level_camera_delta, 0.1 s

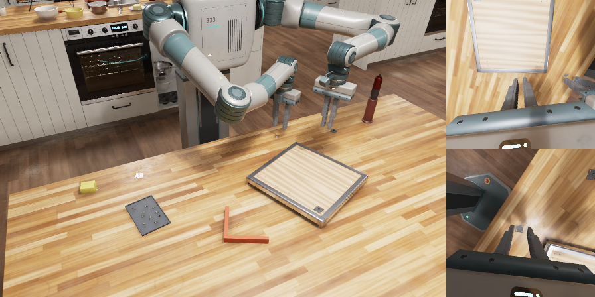R 236 764 1232, 0 100 -1, 80 0 -60, 36. L 371 653 1057, -1 100 0, -82 -1 57, 13. Camera 820, 0 58 81, 100 0 0

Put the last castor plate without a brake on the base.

R500506500500500500500 L500500500500500500500
